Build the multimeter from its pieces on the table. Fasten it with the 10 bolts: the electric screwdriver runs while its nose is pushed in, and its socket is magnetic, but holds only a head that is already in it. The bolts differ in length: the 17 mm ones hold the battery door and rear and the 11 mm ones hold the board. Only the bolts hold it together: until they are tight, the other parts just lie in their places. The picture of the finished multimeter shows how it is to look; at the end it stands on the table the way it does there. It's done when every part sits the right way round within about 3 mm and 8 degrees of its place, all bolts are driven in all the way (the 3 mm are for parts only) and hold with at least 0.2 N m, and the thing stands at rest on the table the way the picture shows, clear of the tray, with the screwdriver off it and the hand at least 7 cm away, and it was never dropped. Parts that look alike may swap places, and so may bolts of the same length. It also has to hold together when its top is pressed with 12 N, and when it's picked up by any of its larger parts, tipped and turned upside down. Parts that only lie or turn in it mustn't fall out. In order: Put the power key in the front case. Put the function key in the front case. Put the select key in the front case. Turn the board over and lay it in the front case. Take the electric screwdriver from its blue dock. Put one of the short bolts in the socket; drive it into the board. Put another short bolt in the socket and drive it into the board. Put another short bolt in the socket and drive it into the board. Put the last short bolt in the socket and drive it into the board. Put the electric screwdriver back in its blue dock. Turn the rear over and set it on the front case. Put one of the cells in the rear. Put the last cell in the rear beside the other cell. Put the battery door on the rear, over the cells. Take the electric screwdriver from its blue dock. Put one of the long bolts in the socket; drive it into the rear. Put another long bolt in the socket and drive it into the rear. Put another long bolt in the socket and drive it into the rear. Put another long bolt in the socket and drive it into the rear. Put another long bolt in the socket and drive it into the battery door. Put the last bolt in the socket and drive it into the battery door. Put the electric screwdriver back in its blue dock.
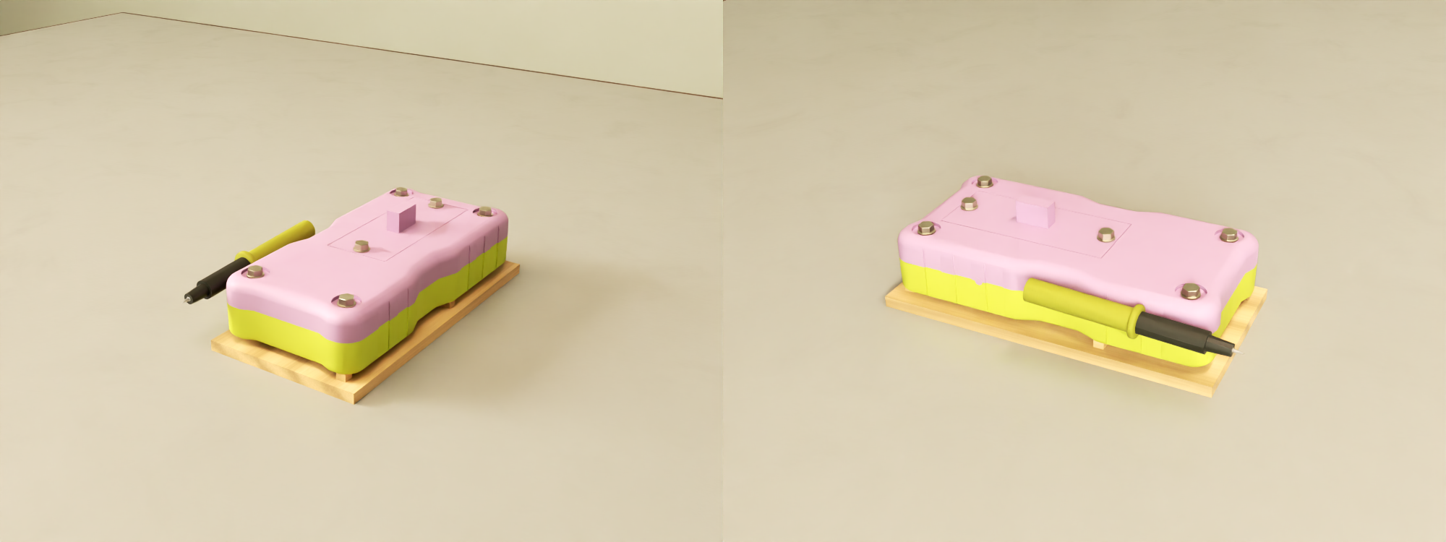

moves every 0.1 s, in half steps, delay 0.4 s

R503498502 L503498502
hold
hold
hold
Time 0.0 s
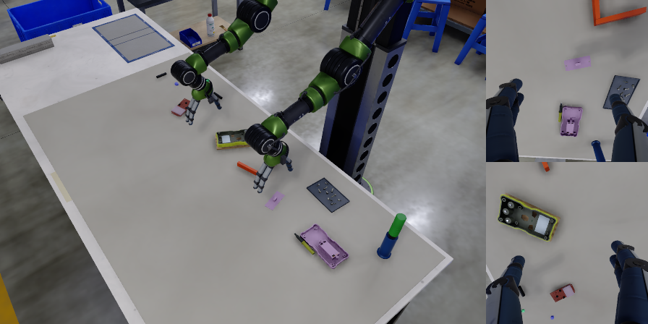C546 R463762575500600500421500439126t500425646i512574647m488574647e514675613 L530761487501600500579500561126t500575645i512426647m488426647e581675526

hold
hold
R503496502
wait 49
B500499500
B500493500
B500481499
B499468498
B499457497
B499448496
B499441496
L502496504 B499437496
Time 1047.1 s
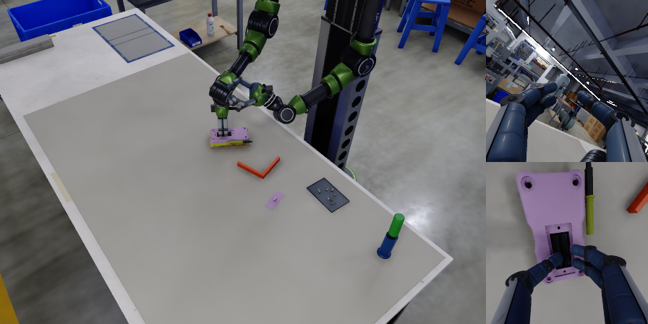C546 R481792581502598481509481402012t500485645i512514646m488514646e524697640 L493714546417462460484448584030t500524646i512477647m488477647e612707588

Ri500501500
hold
Rm500501501
hold
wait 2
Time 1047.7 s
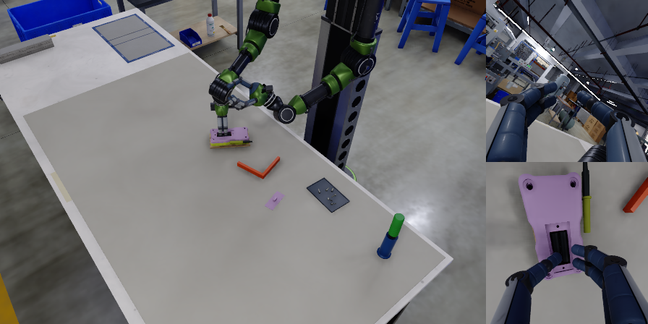C546 R481791581502598481509481402015t500484646i512516646m488516647e524697641 L493714546417462460484448584030t500524646i512477647m488477647e612707588

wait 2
L503496502
R503492500499496502500 L512490504
R507486498502490501500t500494500i500506500m500505500 L522480507
R517482491503478502500t500486500i500514500m500514500 L542466515
R526482483508464503500t500478500i500521501m500521500 L558452520
R536488470509450505500t500475500i500525501m500526500 L575440528
R544492461511440506500t500473500i500527500m500527500 L582434531
R546496455511436506500t500473499i500528499m500528499 L579434532
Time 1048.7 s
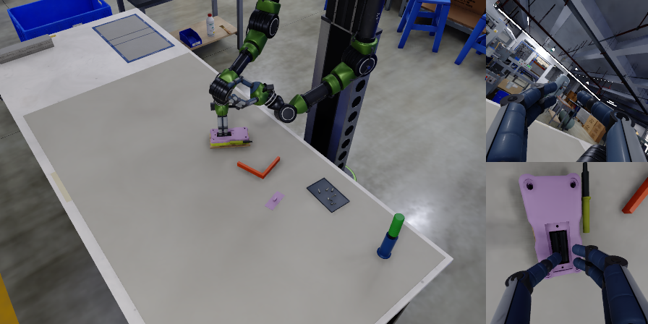C546 R481789581502598481512481403021t500480646i512519646m488519647e525698641 L495712546417462460484448584030t500524646i512477647m488477647e616707590

R543500455511436506500t500473499i500523499m500523499 L569440529
R535506462509444505500t500481500i500518500m500517500 L552454521
R527512468508454503500t500489500i500513500m500513500 L536468516
R518514481503470502500t500495500
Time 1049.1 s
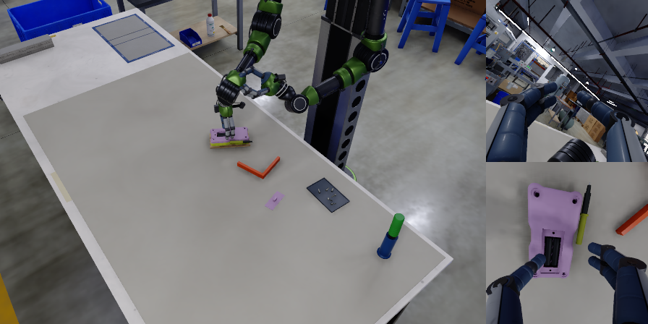C546 R487787575504599488541487410082t500450646i512548648m488549648e528697637 L507702551416462460484448584030t500524646i512477647m488477647e631705598

R509512492502484501500i500503499m500503499 L508492506
hold
R502502501
hold
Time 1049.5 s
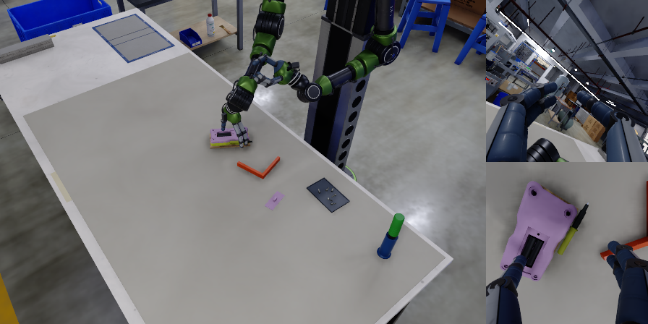C546 R493789569504600495568494427126t500426646i512573647m488573647e530694631 L516694554417462460484448584030t500524646i512477647m488477647e639702602

hold
hold
hold
hold
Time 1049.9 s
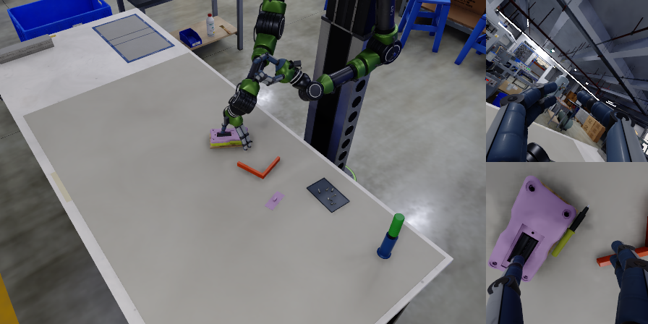C546 R494790568504600496571494430126t500424646i512574646m488574646e530693630 L517694554417462460484448584030t500524646i512477647m488477647e639702602

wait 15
R500500503
R503504502
R506508502
R504510501
R504510501
R503508500500500503500
R502506501
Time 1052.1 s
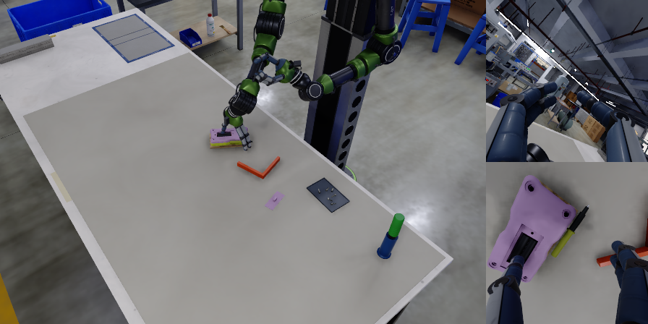C546 R494791568504600496571494430126t500424646i512574646m488574646e530693630 L517694554417462460484448584030t500524646i512477647m488477647e639702602

R500504503
R500504503
R502504504
R500504503
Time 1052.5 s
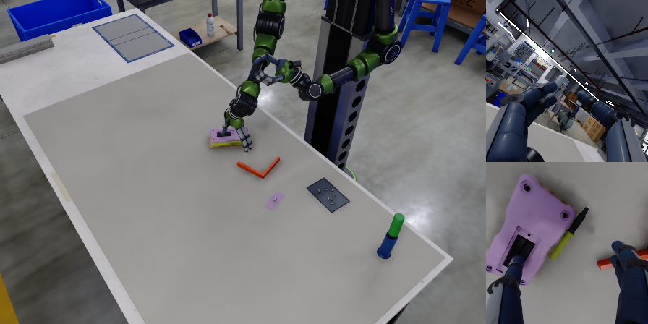C546 R494793567503600496571495430126t500424646i512574646m488574646e530692628 L517694554417462460484448584030t500524646i512477647m488477647e639702602

R500506503
R502506501t500501500
R502498501
hold
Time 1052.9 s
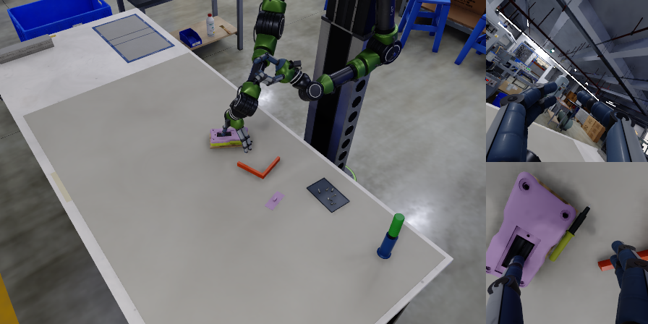C546 R494794568503600496571495430126t500424646i512574646m488574646e530692627 L517694554417462460484448584030t500524646i512477647m488477647e639702602

hold
hold
hold
hold
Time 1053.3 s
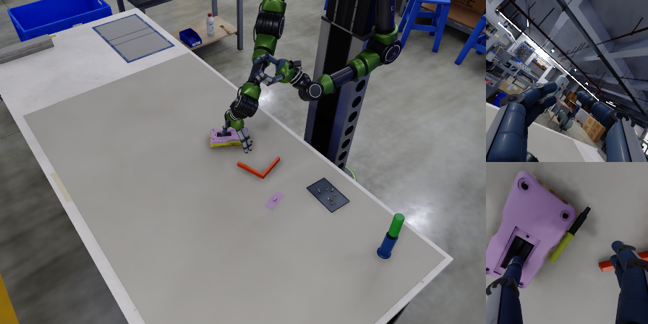C546 R495794568503600496571496430126t500425645i512574646m488574646e530691627 L517694554417462460484448584030t500524646i512477647m488477647e639702602

hold
hold
hold
R502500501
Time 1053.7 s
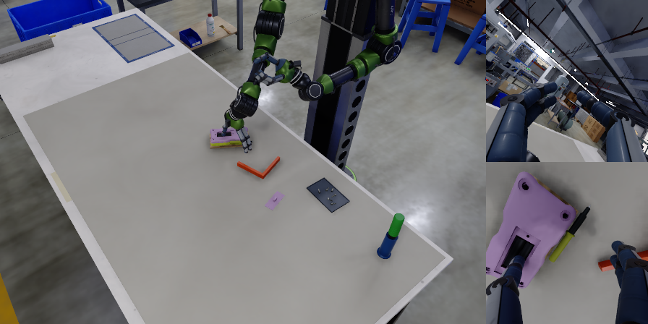C546 R495794568503600496571495430126t500425646i512574646m488574646e530692627 L517694554417462460484448584030t500524646i512477647m488477647e639702602

hold
R504500501
R506500502
R508500503
R508500503
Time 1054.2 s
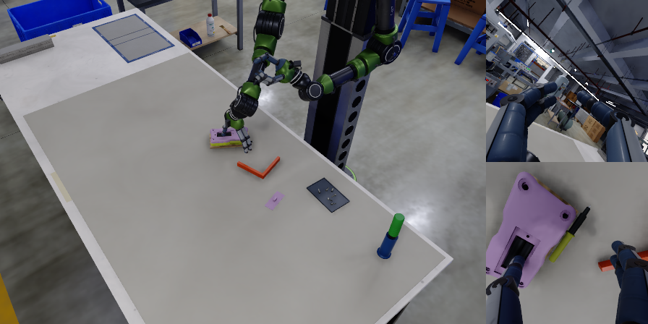C546 R495794568503600496571495430126t500425645i512574646m488574646e530691627 L517694554417462460484448584030t500524646i512477647m488477647e639702602

R508500503
R508500503
hold
R502500507
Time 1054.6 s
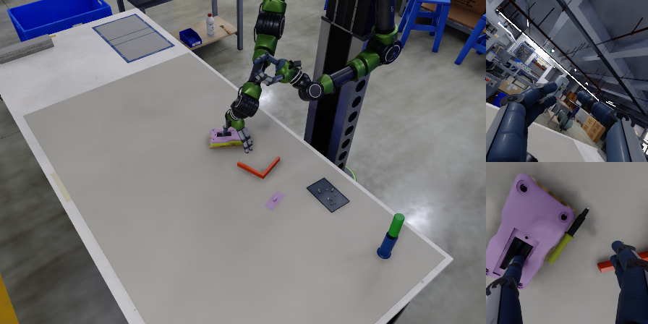C546 R496794568503600496571495430126t500425645i512574646m488574646e530692627 L517694554417462460484448584030t500524646i512477647m488477647e639702602

R500500510
R500500513
R500500513
R500500513
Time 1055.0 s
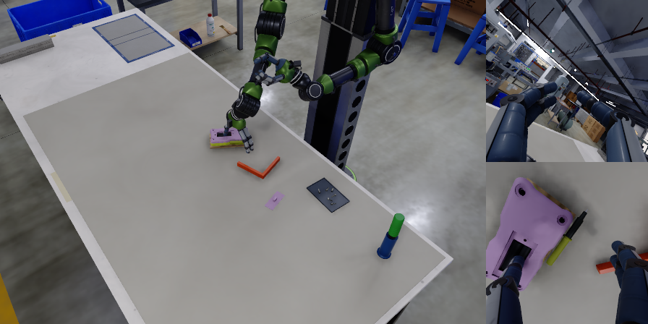C546 R496794568503600496571495430126t500425645i512574646m488574646e531692628 L517694554417462460484448584030t500524646i512477647m488477647e639702602

R499500512
hold
hold
R498500503
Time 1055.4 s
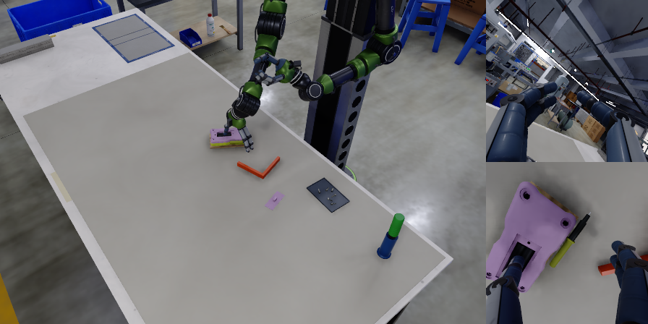C546 R496794570503600496571495430126t500425645i512574646m488574646e531694630 L517694554417462460484448584030t500524646i512477647m488477647e639702602

R496500502
R493500502
R493500502
R493500502
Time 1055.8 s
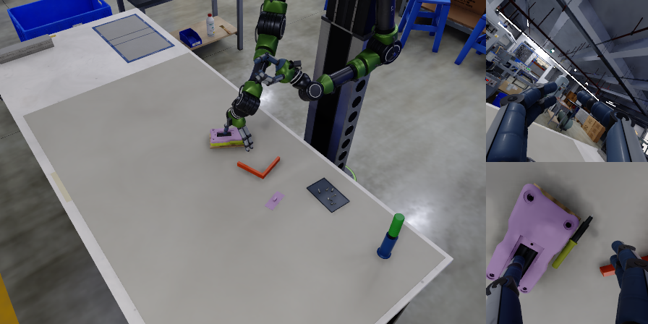C546 R496794570502600496571496430126t500425645i512574646m488574646e531694631 L517694554417462460484448584030t500524646i512477647m488477647e639702602

R494500501
R494500501
hold
hold
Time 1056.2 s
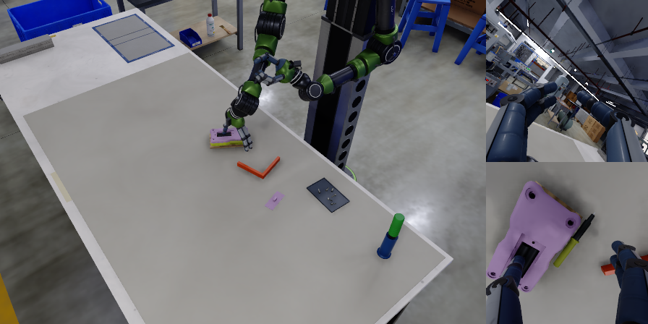C546 R495794571502600496571496430126t500425646i512574646m488574646e531694631 L517694554417462460484448584030t500524646i512477647m488477647e639702602

hold
hold
hold
hold
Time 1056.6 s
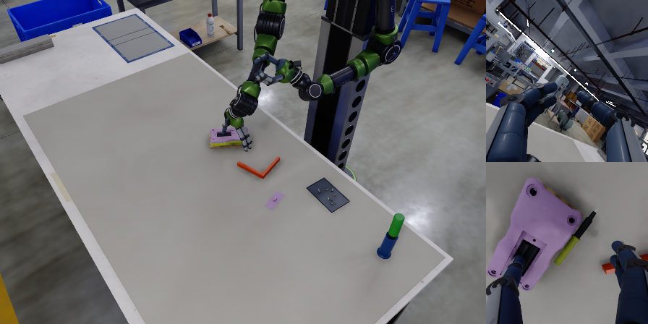C546 R494794570502600496571496430126t500425646i512574646m488574646e530694630 L517694554417462460484448584030t500524646i512477647m488477647e639702602

hold
Rt500499499
hold
hold
Rt500499500
hold
Rt500499500
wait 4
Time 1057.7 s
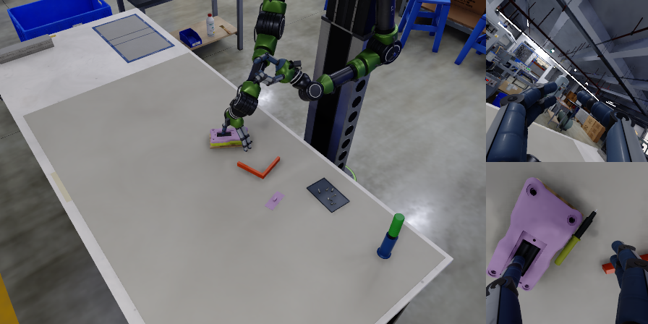C546 R494794570502600496571496430126t500425645i512574646m488574646e530694630 L517694554417462460484448584030t500524646i512477647m488477647e639702602

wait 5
Rt500501500
hold
hold
hold
hold
Rt500500501
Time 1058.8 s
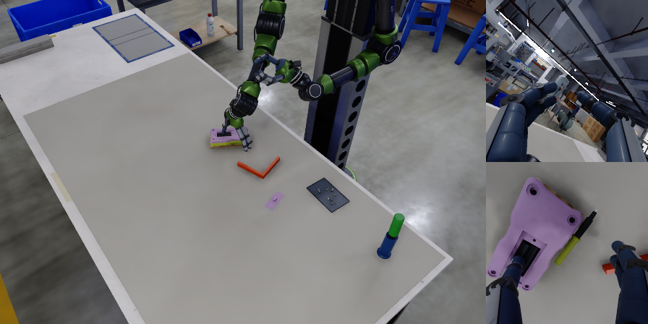C546 R494794570503600496571495430126t500425645i512574646m488574646e530694630 L517694554417462460484448584030t500524646i512477647m488477647e639702602

hold
Rt500501501
hold
hold
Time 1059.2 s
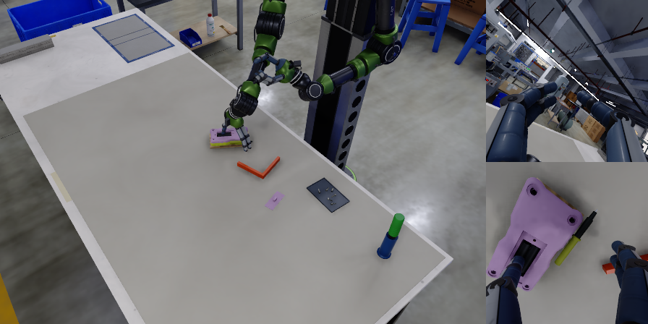C546 R494794570503600496571495430126t500424645i512574646m488574646e530694630 L517694554417462460484448584030t500524646i512477647m488477647e639702602

hold
hold
Rt500501500
hold
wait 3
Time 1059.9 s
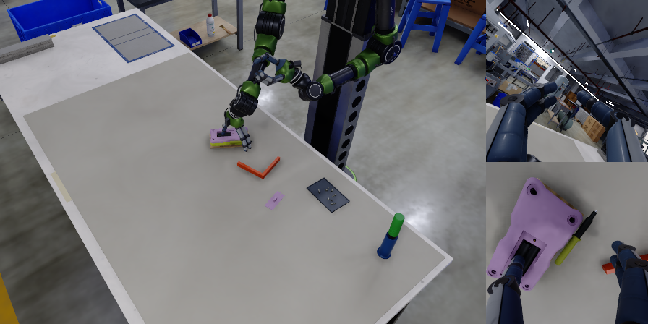C546 R494794570502600496571496430126t500425646i512574646m488574646e530694630 L517694554417462460484448584030t500524646i512477647m488477647e639702602

hold
hold
hold
hold
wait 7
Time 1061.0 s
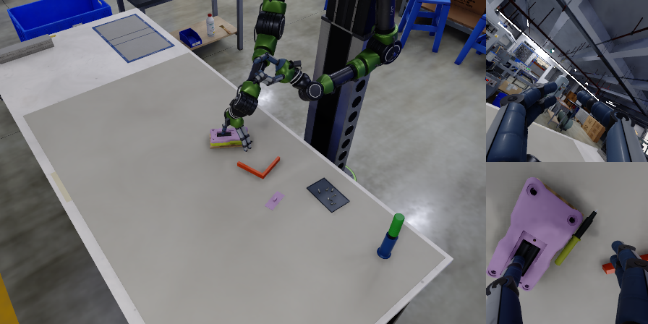C546 R494794570502600496571496430126t500425645i512574646m488574646e530694630 L517694554417462460484448584030t500524646i512477647m488477647e639702602

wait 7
Rt500502500
hold
hold
Rt500501501
hold
hold
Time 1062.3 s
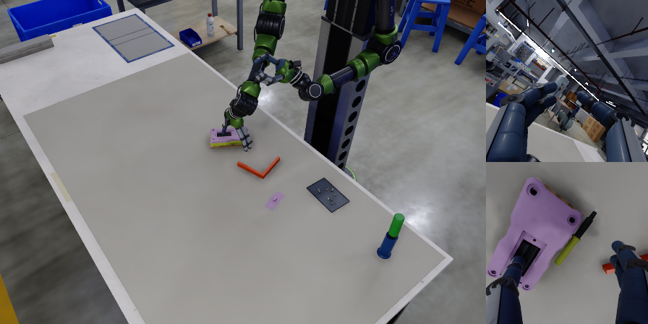C546 R494794570502600496571496430126t500425645i512574646m488574646e530694630 L517694554417462460484448584030t500524646i512477647m488477647e639702602

L498502499501500498500t500498500i500501500m500502500
L496510489505498494500t500493498i500506499m500506499
Rt500501500 L490526474511498486500t500486495i500511497m500511497
L482546455519496476500t500484494i500513496m500513496
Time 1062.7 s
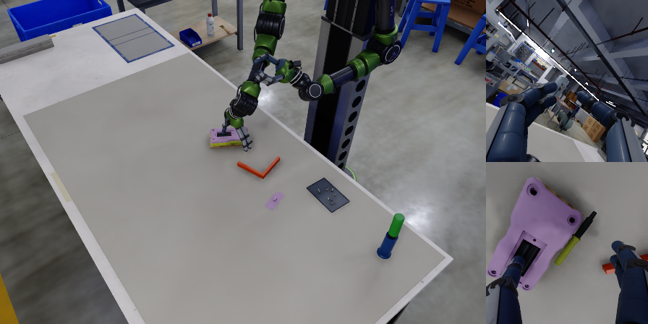C546 R494794570502600496571496430126t500425646i512574646m488574646e530694630 L517694554417462460484448584030t500524646i512477647m488477647e639702602

L477562439525494469500t500504502i500498501m500498501
L476576430530492462500m500493502
Rt500500501 L479582430534490460500
L483586431536490457500
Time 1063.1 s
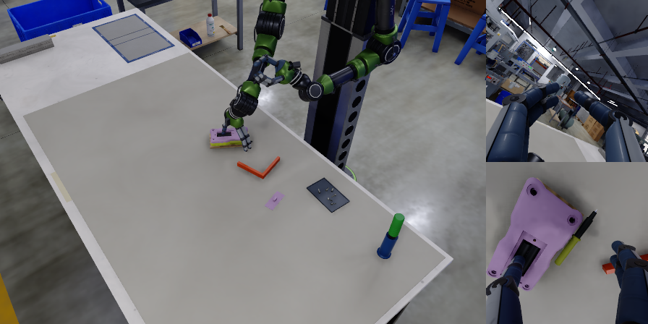C546 R494794570502600496571496430126t500425645i512574646m488574646e530694630 L516697551415468458481445581013t500514642i512484645m488485645e638703603

L490588431537490456500
L494592429536490454500
L496592431537490453500
L499590433538490451500
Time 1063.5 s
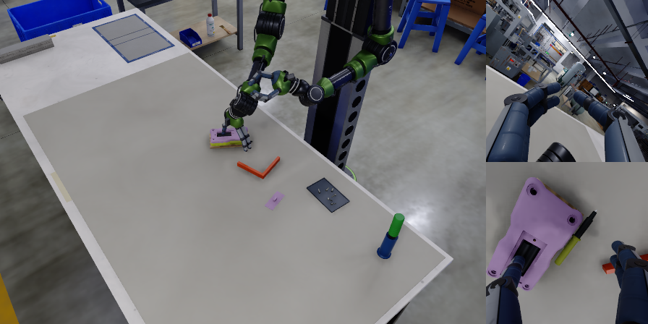C546 R494794570502600496571496430126t500425646i512574646m488574646e530694630 L511710539413495451465438570022t500520645i512481646m488481646e633704603

Rt500501500 L503586434540490452500
L511592437541490451500
L517596440541490451500
L526600441539490450500
